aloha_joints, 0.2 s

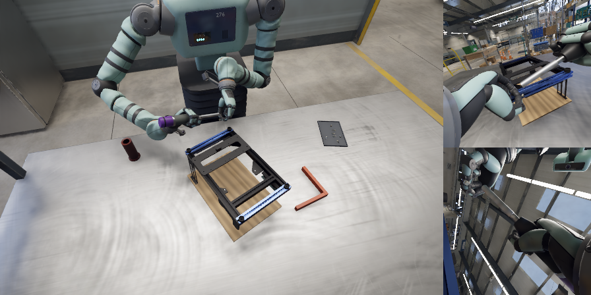R joints 23 51 -46 105 22 54 -41, 467 -122 231, 83 55 6, -33 41 85, 0, tips 30 55 85, 16 28 63, 5 27 62. L joints 14 1 -49 127 1 -104 108, 387 -30 158, 36 -45 -82, -90 -39 -18, 0, tips 15 -35 90, 16 -45 91, 6 -37 56. Torso joints 254. Base. Camera 993 -133 744, -63 10 -77, 20 98 -4
[0.238, 0.011, -0.847, 2.221, 0.014, -1.814, 1.878, 0.00, 0.015, -0.035, 0.090, 0.016, -0.045, 0.091, 0.006, -0.037, 0.056, 0.399, 0.893, -0.795, 1.830, 0.387, 0.934, -0.718, 0.00, 0.030, 0.055, 0.085, 0.016, 0.028, 0.063, 0.005, 0.027, 0.062, 0.254, 0.000, 0.000, 0.000]

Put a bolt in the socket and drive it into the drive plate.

[0.238, 0.012, -0.848, 2.221, 0.012, -1.813, 1.879, 0.00, 0.015, -0.036, 0.089, 0.017, -0.043, 0.090, 0.006, -0.037, 0.055, 0.406, 0.888, -0.815, 1.776, 0.358, 0.969, -0.703, 0.00, 0.029, 0.062, 0.081, 0.018, 0.036, 0.041, 0.004, 0.040, 0.047, 0.254, 0.000, 0.000, 0.000]
